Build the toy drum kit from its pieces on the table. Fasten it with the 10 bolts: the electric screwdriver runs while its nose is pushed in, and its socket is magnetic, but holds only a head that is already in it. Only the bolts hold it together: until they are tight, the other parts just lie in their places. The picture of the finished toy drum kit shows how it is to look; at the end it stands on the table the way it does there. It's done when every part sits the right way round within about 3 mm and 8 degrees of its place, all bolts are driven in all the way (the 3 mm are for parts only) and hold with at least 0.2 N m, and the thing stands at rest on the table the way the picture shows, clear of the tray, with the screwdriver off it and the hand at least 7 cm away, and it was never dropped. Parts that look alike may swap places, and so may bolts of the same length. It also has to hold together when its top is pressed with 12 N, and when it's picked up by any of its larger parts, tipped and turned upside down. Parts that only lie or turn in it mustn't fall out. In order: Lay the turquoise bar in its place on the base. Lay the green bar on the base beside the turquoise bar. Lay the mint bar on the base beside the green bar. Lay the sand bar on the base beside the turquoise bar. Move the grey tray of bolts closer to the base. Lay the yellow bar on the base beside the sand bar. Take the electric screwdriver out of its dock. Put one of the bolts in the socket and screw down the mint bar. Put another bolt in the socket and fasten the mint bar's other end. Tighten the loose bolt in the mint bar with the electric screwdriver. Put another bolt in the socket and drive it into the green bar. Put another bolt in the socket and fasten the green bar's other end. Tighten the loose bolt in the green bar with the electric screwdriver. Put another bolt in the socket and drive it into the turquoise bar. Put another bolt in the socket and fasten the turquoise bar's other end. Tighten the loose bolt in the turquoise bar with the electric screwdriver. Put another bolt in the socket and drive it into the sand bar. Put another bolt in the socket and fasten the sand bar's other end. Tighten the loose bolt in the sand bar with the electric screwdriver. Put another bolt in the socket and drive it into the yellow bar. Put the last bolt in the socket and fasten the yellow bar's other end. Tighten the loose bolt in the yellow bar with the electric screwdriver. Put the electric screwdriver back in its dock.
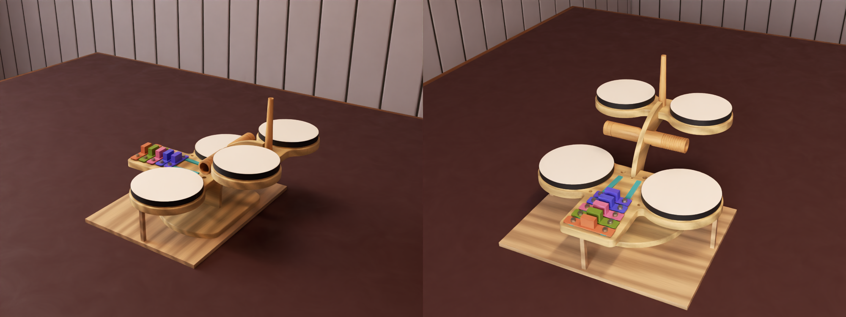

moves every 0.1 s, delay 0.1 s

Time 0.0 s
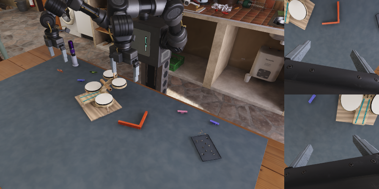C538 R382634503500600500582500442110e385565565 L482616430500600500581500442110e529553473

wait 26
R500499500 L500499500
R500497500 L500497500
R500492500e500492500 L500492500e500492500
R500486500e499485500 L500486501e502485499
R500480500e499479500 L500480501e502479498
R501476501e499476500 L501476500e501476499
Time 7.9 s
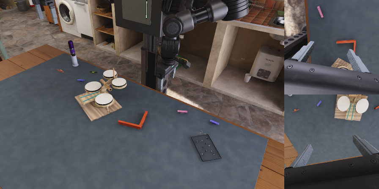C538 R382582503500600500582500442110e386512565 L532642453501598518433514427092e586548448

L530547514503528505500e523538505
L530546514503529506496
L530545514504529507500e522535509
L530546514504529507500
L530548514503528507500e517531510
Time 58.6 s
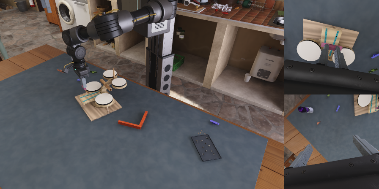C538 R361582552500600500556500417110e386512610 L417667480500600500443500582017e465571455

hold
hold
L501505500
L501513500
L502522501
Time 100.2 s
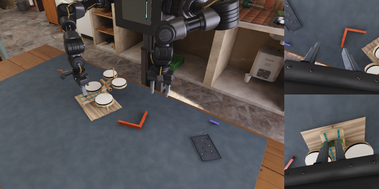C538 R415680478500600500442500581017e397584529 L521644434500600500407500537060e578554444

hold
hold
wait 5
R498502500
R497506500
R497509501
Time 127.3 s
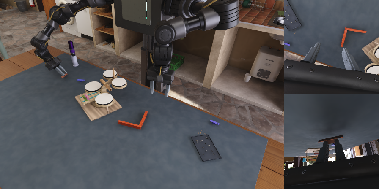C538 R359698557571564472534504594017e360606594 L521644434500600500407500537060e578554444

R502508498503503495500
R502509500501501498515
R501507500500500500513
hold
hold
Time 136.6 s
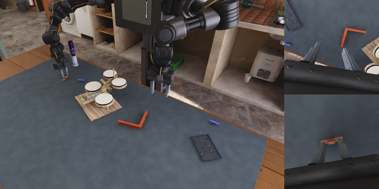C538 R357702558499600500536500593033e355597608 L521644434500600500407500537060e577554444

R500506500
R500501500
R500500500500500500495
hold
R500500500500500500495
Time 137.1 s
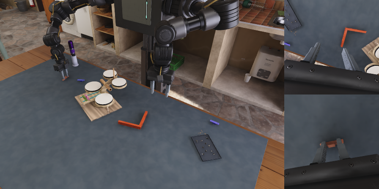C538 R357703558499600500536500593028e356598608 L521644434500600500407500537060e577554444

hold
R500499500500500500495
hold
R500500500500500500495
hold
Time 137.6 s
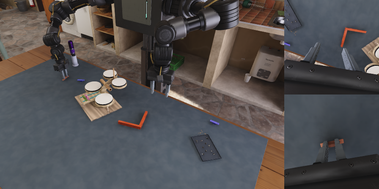C538 R357703558499600500536500593017e356598608 L521644434500600500407500537060e577554444

R500500500500500500495
hold
hold
R500500500500500500504
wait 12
R500494500
R499485498
R497479489500498500500
R494479477500494499500
R491482462500491500500
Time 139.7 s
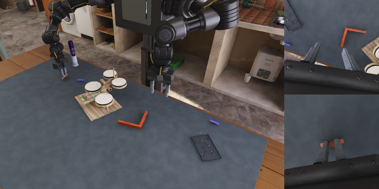C538 R356697555499600500534500594017e355595605 L521643434500600500407500537060e577554444

R489486452500488500500e503493455
R494489446500486500500
R499490445500486500500
R509490447500487501500
R516488448500486501500
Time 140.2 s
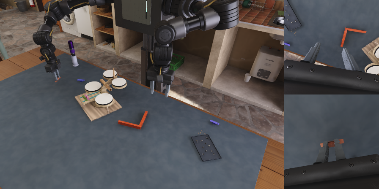C538 R353691531500600500513500599017e359592581 L521644434500600500407500537060e577554444

R522488449500486501500
R525488450500486500500
R528489451500486500500
R531490452500486500500
R534490453500487500500
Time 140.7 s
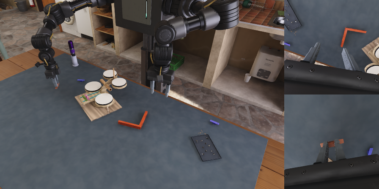C538 R365685505500600500488500599017e369590558 L521644434500600500407500537060e577554444

R535489454499487500500
R538488455499486500500
R540488456500486501500
R543490463500486501500
R545490470500486500500
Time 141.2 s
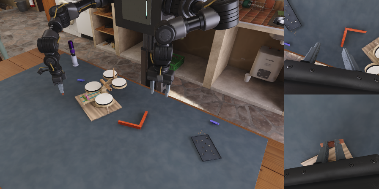C538 R384680482499600500465500594017e388587537 L521644434500600500407500537060e577554444

R549490481500486500500e523490481
R552490489500487500500e517486485
R546495497500489500500
R535501499500491499500
R521509501
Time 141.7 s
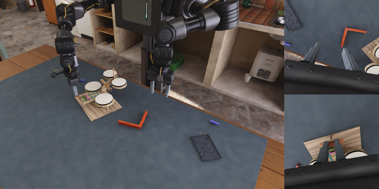C538 R408676475499600500445500584017e396584530 L521644434499600500407499537060e578555444

R509515501500498500500
R501513501
R500507500
hold
hold
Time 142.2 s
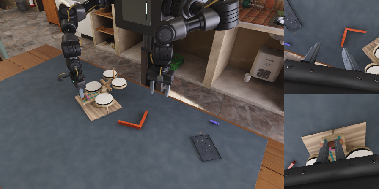C538 R412681475499600500442500582017e398587529 L521644434500600500407500537060e578555444

hold
hold
hold
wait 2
R499503500
R499507500
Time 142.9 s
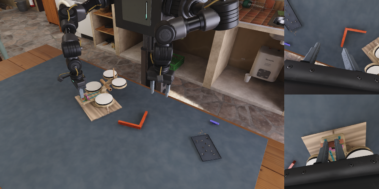C538 R412681475499600500443500582017e398587529 L521644434500600500407500537060e578555444

R500510501
R500509501
R500508501
R500507500
R500504500
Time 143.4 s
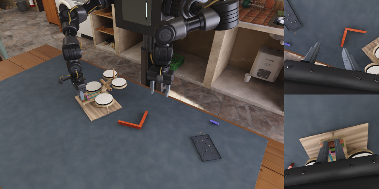C538 R412686475499600500442500582017e400590529 L521644434500600500407500537060e578555444

hold
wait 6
R499500501
hold
R499501501
hold
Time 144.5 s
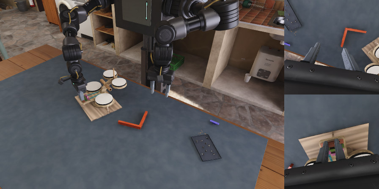C538 R411686475499600500443500582017e399590529 L521644434500600500407500537060e578555444

hold
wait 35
R499501501500500499514
R499501501500500499507
R500501500500500500500
R500501500
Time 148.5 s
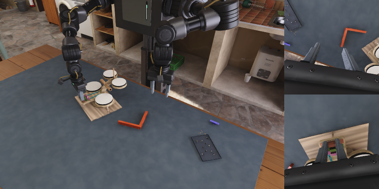C538 R411686476500600500443500582024e399590529 L521644434500600500407500537060e578555444

R500496500
R500488501
R498480505499504500504
R492476513498512500500
R485477523498522500511
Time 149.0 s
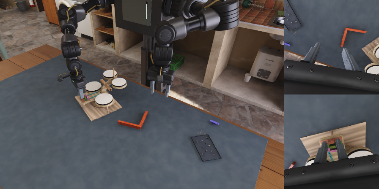C538 R411681477499600499446501584025e397588530 L521644434499600500407499537060e578555444

R478479532496532499500e455487533
R476485541495539498507
R476490546495542497500e453497548
R478495548495542497507
R479499548495541496500e465497548
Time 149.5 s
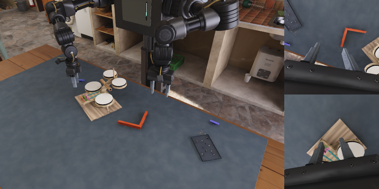C538 R399672497499600490510510599049e371584553 L521643434500600500407500537060e578555444

R480501549495541496507
R483500549495541495500
R486500551495541494507
R488501553495541493500e479505558
R491504553495541492507
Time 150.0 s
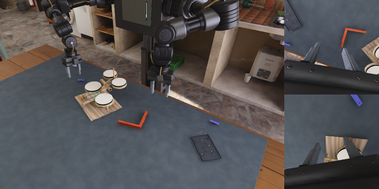C538 R391673523498598482574514566063e357585581 L521644434500600500407500537060e578555444

R494509549495540492500
R497517545495540492507
R499526541494539491500
R500531534495534492500
R501531526496525493500
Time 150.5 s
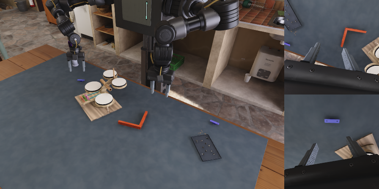C538 R389682545497597475600504504077e354593607 L521644434500600500407500537060e578555444

R501527516498516496500e503513520
R501523508499508498500
R501515501499502499505
R501508500
R500502500500500500500
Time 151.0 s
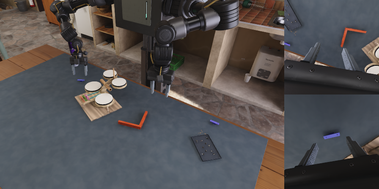C538 R389692549497596473599500489077e356598613 L521644434500600500407500537060e578554444

hold
hold
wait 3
R500500500500500500503
hold
R500500500500500500495
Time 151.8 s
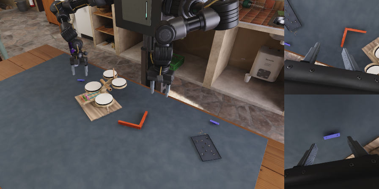C538 R389692549497596473599500489085e356599613 L521644434500600500407500537060e578554444

hold
hold
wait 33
R500500500500500500497
R501502501497500500500
R501505501493499501504
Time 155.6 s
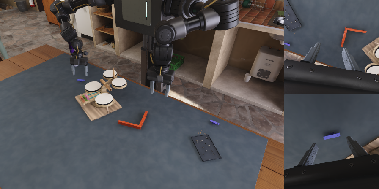C538 R389693549497596472599500489077e356599614 L521644434500600500407500537060e578554444

R501507502489499501500
R501508503486499501496
R500509504485499501500
R500510503485500502500
R499510501486500502500
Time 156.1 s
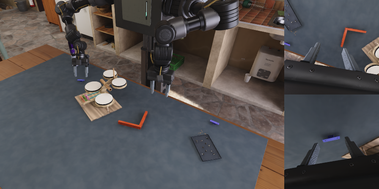C538 R390697550496588452600500490070e359603629 L521643434500600500407500537060e578554444

R499510499489500502500
R498510497493500501500
R499511494496500500503
R499509494
hold
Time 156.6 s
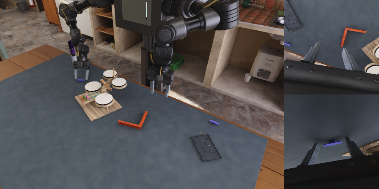C538 R389702548495582443600500490072e362608633 L521644434500600500407500537060e578554444

R501501499500500500495
hold
hold
hold
R500499500500500500495
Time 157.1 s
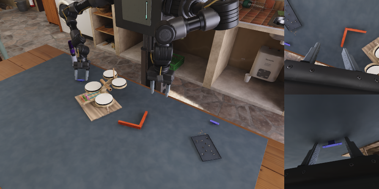C538 R390703548495582443600500490068e362609632 L521644434500600500407500537060e578554444

hold
R499500500500500500495
R500500500
R500500500500500500495
hold
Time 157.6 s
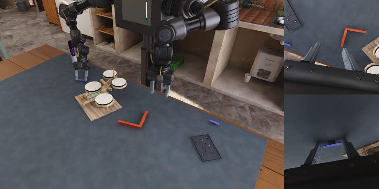C538 R389702548495582443600500490053e362609632 L521644434500600500407500537060e578554444

R500500500500500500495
hold
R500500500500500500495
hold
R500500500500500500504
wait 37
R500498500
R500490500500499501500
R500483499500496503500
R498485496500487508500
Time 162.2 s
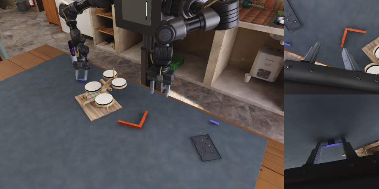C538 R389700548494582443600501491052e362607633 L521644434500600500407500537060e578554444

R495491493500478513500e495491495
R493496490500471518500
R492498488500467520500
R493499488500465522500
R493499488499465522500
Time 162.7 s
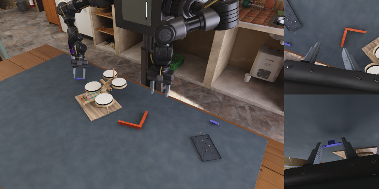C538 R387697543498581441590527534052e360604630 L521644434500600500407500537060e578555444

R494499488498465523500
R494499487498465523500
R495499487498465523500e496496488
R495498486497465523500
R496498487497466523500
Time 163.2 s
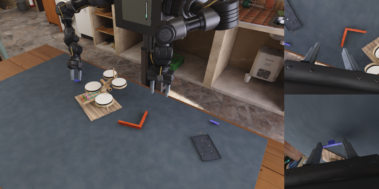C538 R384696537503579439537556574052e358602625 L521644434500600500407500537060e578555444

R496499487496466524500
R497500487496466524500
R497501487495466524500
R498501487495466524500e497497486
R499501488495466524500
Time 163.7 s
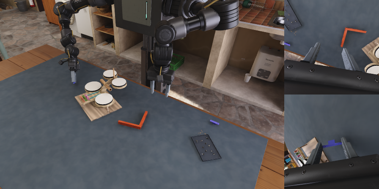C538 R382696530508577437466562571052e357602619 L521644434500600500407500537060e578555444

R500501488494467525500
R500502489494467525500
R501502490493467525500
R500502490493467525500
R501502490493467525500
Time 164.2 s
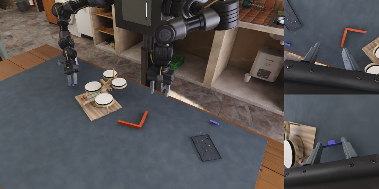C538 R382697525513575435413540529052e357602613 L521644434500600500407500537060e578555444

R501502491493468524500e499497485
R501502493493472522500
R501503494494477518500
R502505497496485512500
R501507498497492507500
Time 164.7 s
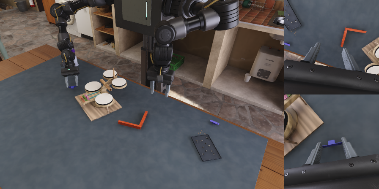C538 R382698521517573434402507483052e356601608 L521644434500600500407500537060e578555444

R501509499499496503500
R500509500500498501515
R500506500500500500513
hold
hold
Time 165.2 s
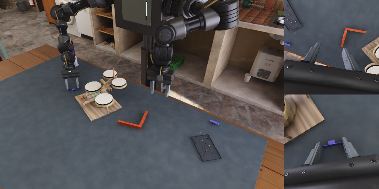C538 R383702520518572433403500475065e357604606 L521644434500600500407500537060e578555444

hold
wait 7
R500499500
R499496500503500501500
R499491500507500502503
R500488500513500503500
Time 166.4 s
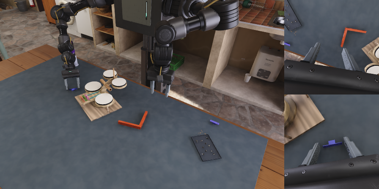C538 R382701520517574435403500475065e357602605 L521644434500600500407500537060e578555444

R500488500517500504492
R501491500521500505500
R501496501523499506484
R500498500525499507500e506478444
R499498501525500507494
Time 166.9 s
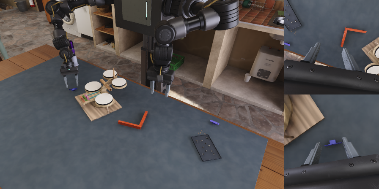C538 R383697520512590458403501475052e355593593 L521644434500600500407500537060e578555444

R500498501525500507500
R500498502525500507496
R500499501523500506500
R499499501521500506500
R500499501516500504500
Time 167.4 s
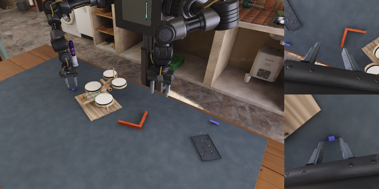C538 R382696521500600501403500474042e366586561 L521644434500600500407500537060e578555444

R500499500512500503500
R500499501507501502500
R500500501503500501503
R500500501
hold
